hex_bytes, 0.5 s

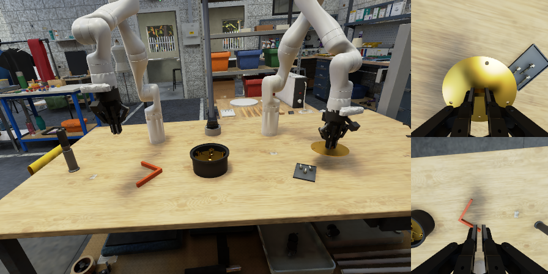R -340 248 711, 0 100 0, -100 0 6, 8. L 492 399 785, 0 100 -1, -97 0 -24, 17. Camera 501, -3 40 92, 100 7 0

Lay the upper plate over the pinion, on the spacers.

800801800800800800E4F6A5CE06F680F7E9946FFF
